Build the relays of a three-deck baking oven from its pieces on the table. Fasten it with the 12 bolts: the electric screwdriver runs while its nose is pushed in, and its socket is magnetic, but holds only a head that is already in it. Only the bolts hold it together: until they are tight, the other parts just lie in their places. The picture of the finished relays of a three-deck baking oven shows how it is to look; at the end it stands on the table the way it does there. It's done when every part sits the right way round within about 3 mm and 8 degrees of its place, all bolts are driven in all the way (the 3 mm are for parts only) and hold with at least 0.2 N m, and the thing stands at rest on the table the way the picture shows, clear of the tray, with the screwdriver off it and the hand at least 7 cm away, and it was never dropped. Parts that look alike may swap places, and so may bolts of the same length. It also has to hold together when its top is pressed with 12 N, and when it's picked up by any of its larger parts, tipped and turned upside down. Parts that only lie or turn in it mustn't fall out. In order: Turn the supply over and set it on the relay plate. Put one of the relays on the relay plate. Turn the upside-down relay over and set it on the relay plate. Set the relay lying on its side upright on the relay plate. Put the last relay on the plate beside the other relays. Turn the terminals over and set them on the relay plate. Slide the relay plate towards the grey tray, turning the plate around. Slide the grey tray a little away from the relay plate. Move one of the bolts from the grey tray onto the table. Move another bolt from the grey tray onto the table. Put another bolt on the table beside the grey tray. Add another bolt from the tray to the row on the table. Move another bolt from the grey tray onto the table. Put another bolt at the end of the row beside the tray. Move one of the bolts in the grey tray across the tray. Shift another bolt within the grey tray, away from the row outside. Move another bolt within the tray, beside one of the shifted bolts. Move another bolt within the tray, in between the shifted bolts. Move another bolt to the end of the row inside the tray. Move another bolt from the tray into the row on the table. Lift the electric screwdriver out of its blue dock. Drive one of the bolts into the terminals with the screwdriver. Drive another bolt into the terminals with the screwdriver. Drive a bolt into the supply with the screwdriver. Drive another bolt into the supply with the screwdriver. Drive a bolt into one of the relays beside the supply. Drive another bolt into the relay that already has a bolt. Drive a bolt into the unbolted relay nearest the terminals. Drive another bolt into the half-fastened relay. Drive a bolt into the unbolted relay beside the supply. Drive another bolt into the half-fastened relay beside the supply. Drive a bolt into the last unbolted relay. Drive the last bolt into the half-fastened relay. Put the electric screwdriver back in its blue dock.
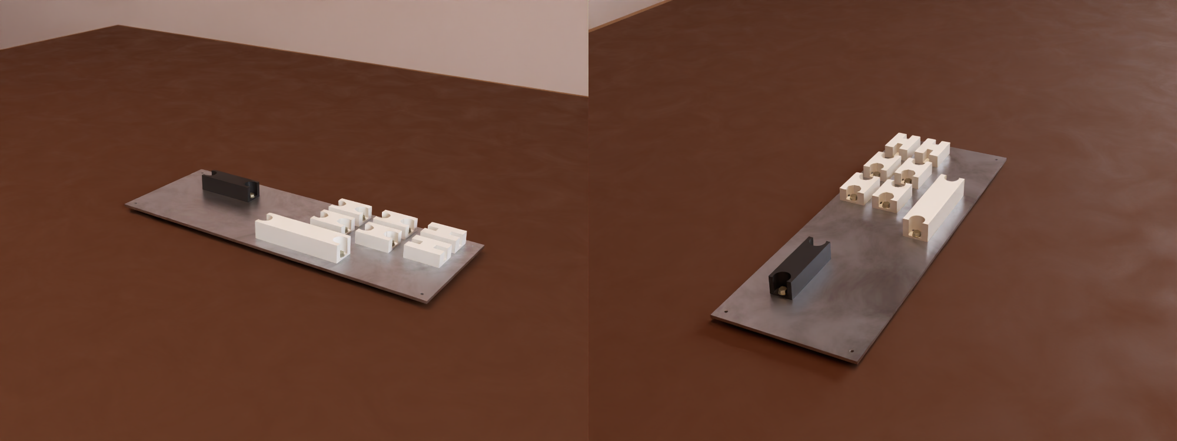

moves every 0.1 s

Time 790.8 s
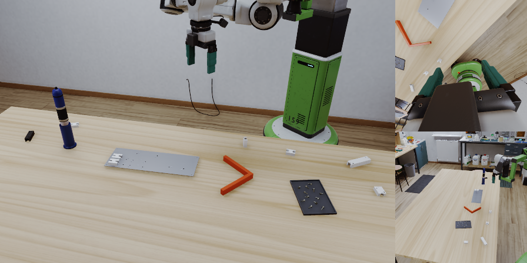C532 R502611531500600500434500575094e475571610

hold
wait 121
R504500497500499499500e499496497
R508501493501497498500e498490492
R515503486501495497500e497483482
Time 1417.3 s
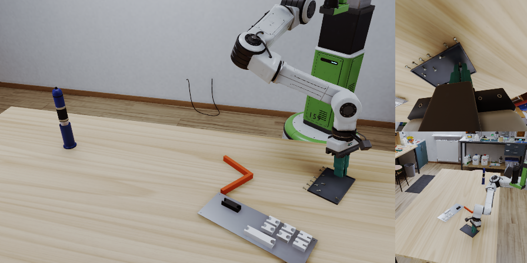C532 R614677467509598485586500551006e540592519

hold
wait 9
R500500500500501500500
R500499500500503500500
R499498499501507499500
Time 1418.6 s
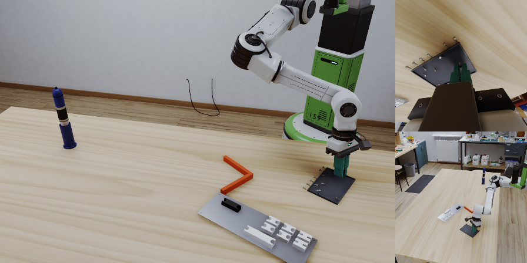C532 R614676466508598485587500549006e541592519

R499497498503513499500
R499496497504520499500e504501497
R500496497504528499500
R499496495504533499500
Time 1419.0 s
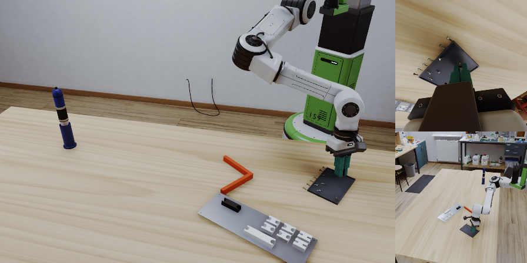C532 R614675465506599487597497523006e542593518

R499497495505534499500
R499497496505535499500e508505496
R499498496505536500500
R498498496504535501500
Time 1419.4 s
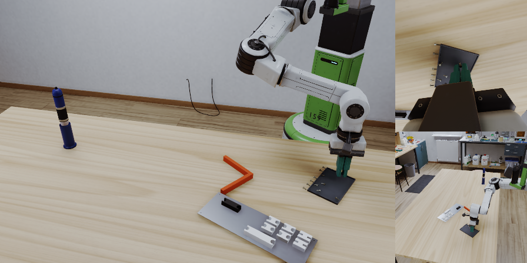C532 R613674463502600493596496472006e545596517

R499499496503535501500
R499499497503536501500
R500499497503536502500e509505496
R500500497503535502500
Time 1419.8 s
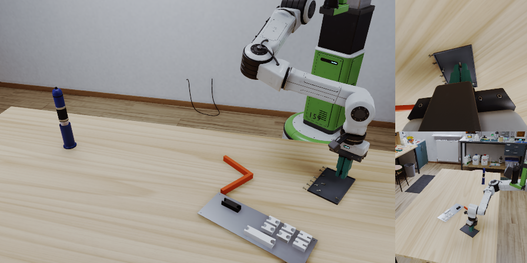C532 R613674462498600497569500428006e548599516

R500500497502535503500
R500501497502536503500
R501500498501536503500e510504496
R501501499501536504500
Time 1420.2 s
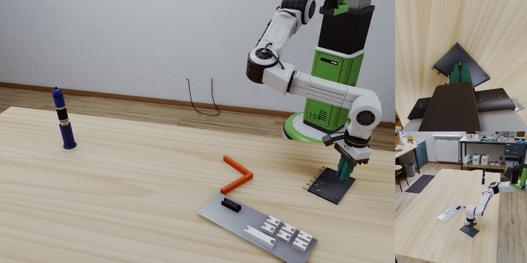C532 R613674461494600503523504403006e552602515

R501501498500535505500
R502502499500535505500
R501502499500535505500e511505497
R502502499500534505500
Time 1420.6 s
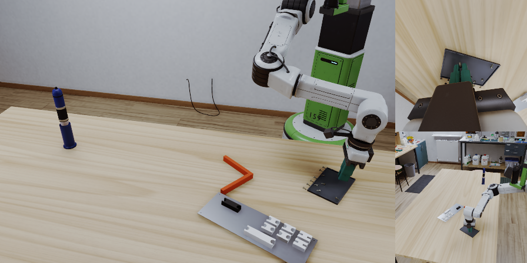C532 R614675460489599507472504404006e557605513

R502503498499531505500
R502504499499525504500
R502506500499518503500
R501507500499511502500
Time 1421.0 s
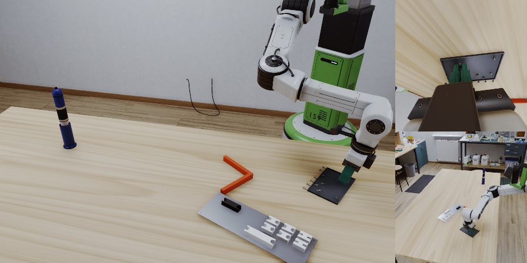C532 R614677459487599511438501421006e561608513

R500506500500505501500
R500505500
hold
R500502500
